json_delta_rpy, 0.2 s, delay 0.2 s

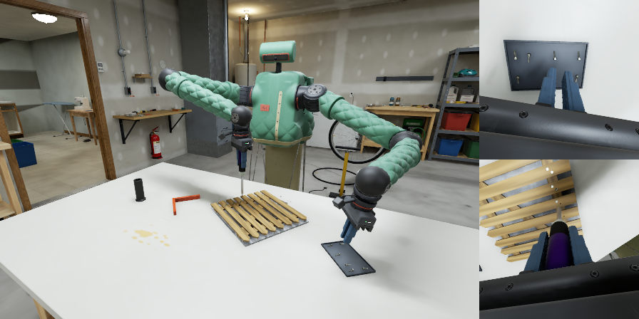R 682 77 205, -1 1 -100, -57 -82 -1, 29. L 817 532 72, 0 -20 -98, -87 -48 10, 11. Base. Camera 1536 539 539, -83 -46 -31, -48 88 0

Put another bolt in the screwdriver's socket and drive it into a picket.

{"right": {"position": {"x": 0.4, "y": -0.1, "z": -3.3}, "grip": 0.18}, "left": {"position": {"x": 10.0, "y": 6.5, "z": -11.5}, "rotation": {"roll": 2.8, "pitch": 0.0, "yaw": 1.1}}}
